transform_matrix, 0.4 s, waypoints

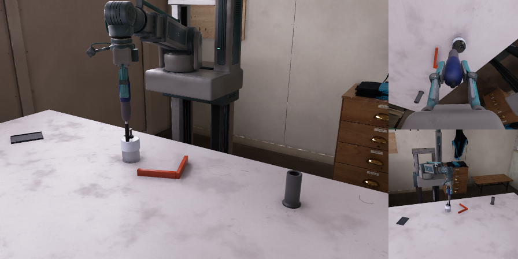R 580 168 241, 3 2 -100, -76 -65 -3, 34. Base. Camera 1387 972 515, -78 -53 -34, -56 83 0
matrix: 0.651 -0.758 0.027 0.580 -0.759 -0.651 0.016 0.168 0.005 -0.031 -1.000 0.241; gripper: 0.034
base: 0.000 0.000 0.000

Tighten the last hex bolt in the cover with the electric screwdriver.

matrix: 0.651 -0.759 0.015 0.583 -0.759 -0.651 0.011 0.170 0.001 -0.018 -1.000 0.246; gripper: 0.000
